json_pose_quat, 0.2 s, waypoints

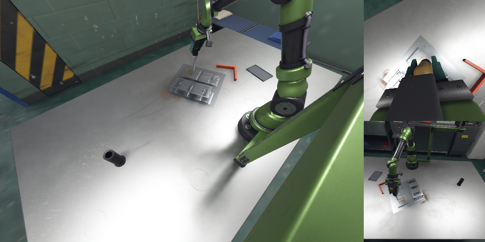R 523 -82 156, 40 -9 -91, -21 -98 0, 37. Camera 31 455 531, 39 -35 -85, -66 -75 0
{"arm": {"position": [0.523, -0.082, 0.156], "rotation": [0.025, 0.972, -0.104, 0.210], "gripper": 0.037}}

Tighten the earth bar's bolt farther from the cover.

{"arm": {"rotation": [0.023, 0.972, -0.104, 0.207], "gripper": 0.027}}
